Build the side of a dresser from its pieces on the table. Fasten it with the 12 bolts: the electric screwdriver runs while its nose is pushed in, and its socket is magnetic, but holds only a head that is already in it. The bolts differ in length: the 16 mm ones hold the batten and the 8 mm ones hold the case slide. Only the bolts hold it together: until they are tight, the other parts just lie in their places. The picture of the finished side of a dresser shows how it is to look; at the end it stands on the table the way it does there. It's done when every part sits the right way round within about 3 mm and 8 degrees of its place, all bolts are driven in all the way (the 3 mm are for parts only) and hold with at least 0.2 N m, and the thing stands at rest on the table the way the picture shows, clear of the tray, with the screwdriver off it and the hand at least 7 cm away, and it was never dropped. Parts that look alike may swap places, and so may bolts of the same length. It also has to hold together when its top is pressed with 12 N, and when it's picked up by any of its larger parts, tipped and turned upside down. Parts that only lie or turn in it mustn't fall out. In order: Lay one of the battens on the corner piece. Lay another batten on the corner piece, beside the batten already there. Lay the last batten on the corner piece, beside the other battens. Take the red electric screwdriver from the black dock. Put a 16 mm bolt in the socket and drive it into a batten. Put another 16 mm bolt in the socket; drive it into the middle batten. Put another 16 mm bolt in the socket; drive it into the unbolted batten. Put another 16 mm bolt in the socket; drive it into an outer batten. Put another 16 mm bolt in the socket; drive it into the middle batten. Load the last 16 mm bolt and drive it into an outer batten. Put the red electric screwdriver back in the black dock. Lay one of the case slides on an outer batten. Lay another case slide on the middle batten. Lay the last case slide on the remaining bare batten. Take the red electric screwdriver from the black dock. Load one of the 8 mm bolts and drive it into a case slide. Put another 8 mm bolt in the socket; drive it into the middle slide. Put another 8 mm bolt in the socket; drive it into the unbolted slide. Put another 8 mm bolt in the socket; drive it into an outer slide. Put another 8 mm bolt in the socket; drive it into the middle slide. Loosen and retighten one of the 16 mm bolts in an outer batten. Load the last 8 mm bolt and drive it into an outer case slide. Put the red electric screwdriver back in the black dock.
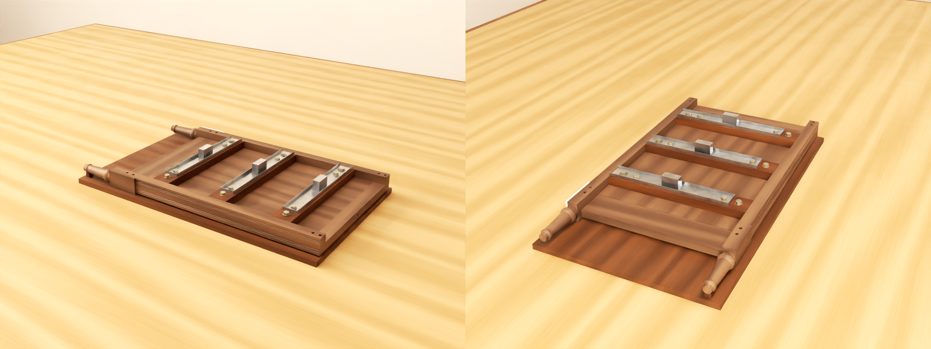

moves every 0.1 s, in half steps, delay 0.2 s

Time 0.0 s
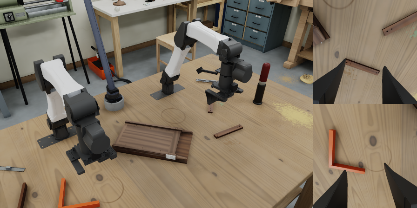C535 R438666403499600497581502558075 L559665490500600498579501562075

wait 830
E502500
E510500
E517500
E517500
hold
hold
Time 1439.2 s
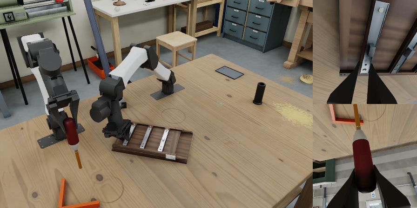C535 R429632405538570440584500554035 L463688454515596476595480476021

hold
hold
hold
L500500500500500500503
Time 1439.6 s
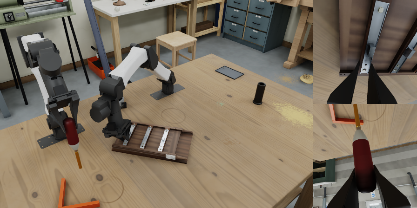C535 R429632405538570440584500554035 L463688454515596476595480476021

hold
L500500500500500500495
hold
hold
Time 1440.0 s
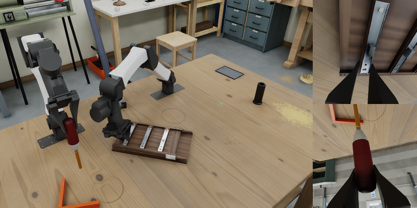C535 R429632405538570440584500554035 L463688454515596476595480476024

hold
hold
hold
hold
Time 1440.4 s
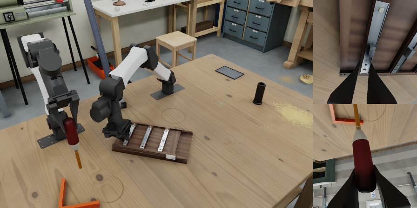C535 R429632405538570440584500554035 L463688454515596476595480476021

hold
hold
hold
hold
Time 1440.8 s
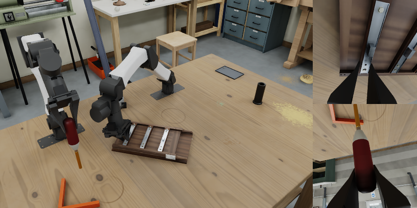C535 R429632405538570440584500554035 L463688454515596476595480476020

hold
hold
hold
hold
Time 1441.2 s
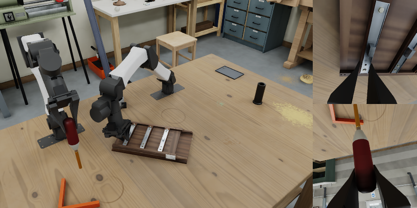C535 R429632405538570440584500554035 L463688454514596476595480476020

hold
hold
hold
hold
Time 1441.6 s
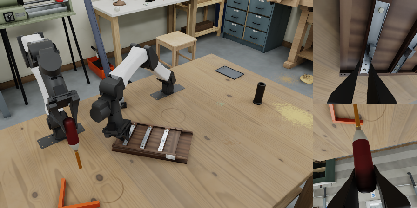C535 R429632405538570440584500554035 L463688454514596476595480476020

hold
L501500499
hold
hold
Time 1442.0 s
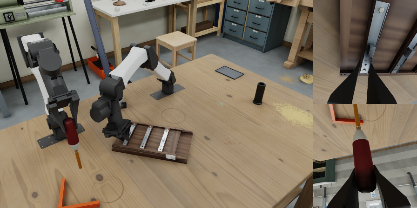C535 R429632405538570440584500554035 L463688454514596476595480476020

hold
hold
hold
hold
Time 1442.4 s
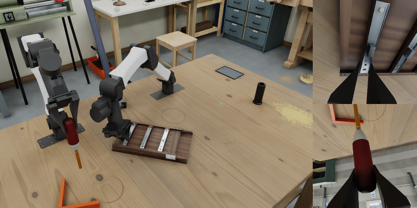C535 R429632405538570440584500554035 L463688454514596476595480476020

hold
hold
hold
hold
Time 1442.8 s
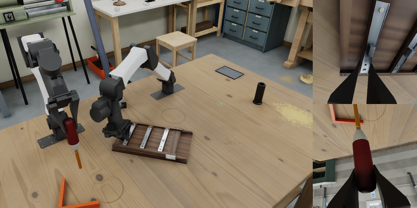C535 R429632405538570440584500554035 L463688454514596476595480476020

hold
hold
hold
hold
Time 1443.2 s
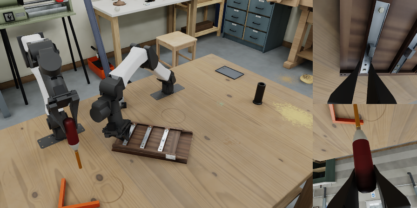C535 R429632405538570440584500554035 L463688454514596476595480476020

hold
hold
hold
hold
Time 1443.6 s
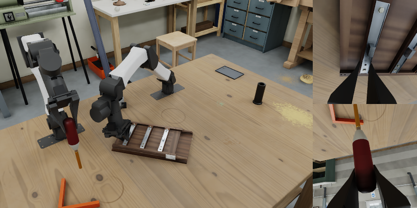C535 R429632405538570440584500554035 L463688454514596476595480476020

hold
hold
hold
hold
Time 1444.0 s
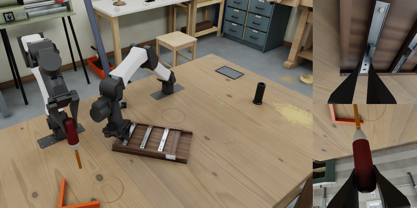C535 R429632405538570440584500554035 L463688454514596476595480476020

hold
hold
hold
hold
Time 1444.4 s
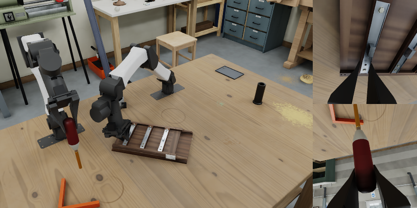C535 R429632405538570440584500554035 L463688454514596476595480476020

hold
hold
hold
hold
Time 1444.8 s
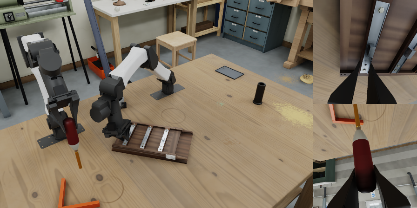C535 R429632405538570440584500554035 L463688454514596476595480476020

hold
hold
hold
hold
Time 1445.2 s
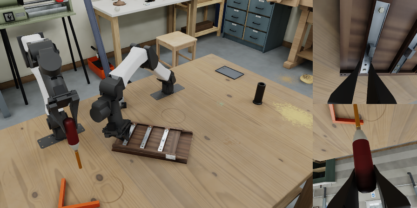C535 R429632405538570440584500554035 L463688454514596476595480476020

hold
hold
hold
hold
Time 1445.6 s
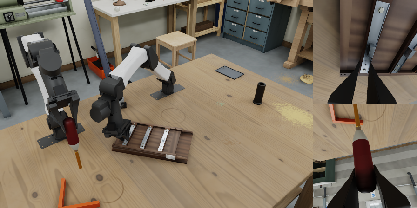C535 R429632405538570440584500554035 L463688454514596476595480476020

hold
hold
hold
hold
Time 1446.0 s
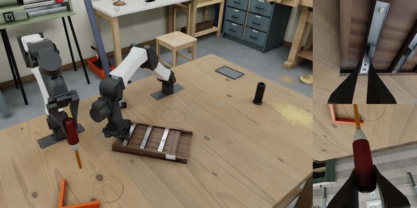C535 R429632405538570440584500554035 L463688454514596476595480476020

hold
hold
hold
hold
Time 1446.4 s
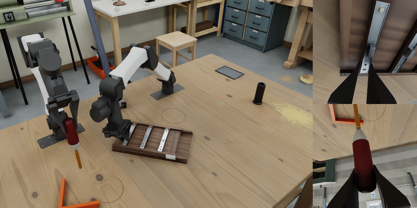C535 R429632405538570440584500554035 L463688454514596476595480476020

hold
hold
hold
hold
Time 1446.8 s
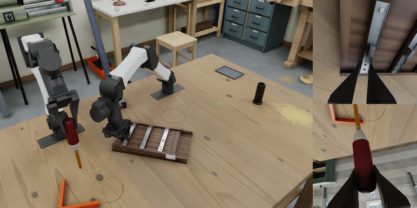C535 R429632405538570440584500554035 L463688454514596476595480476020

hold
hold
hold
hold
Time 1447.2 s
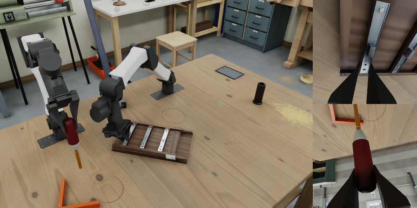C535 R429632405538570440584500554035 L463688454514596476595480476020

hold
hold
hold
hold
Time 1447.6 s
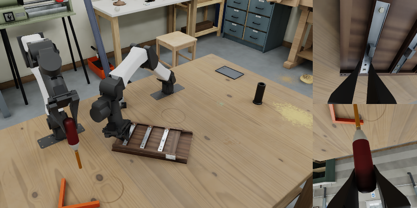C535 R429632405538570440584500554035 L463688454514596476595480476020

hold
hold
hold
hold
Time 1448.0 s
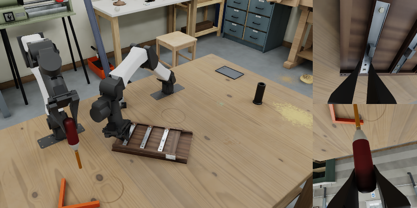C535 R429632405538570440584500554035 L463688454514596476595480476020

hold
L500500500499500499503
hold
L503500497500500500497
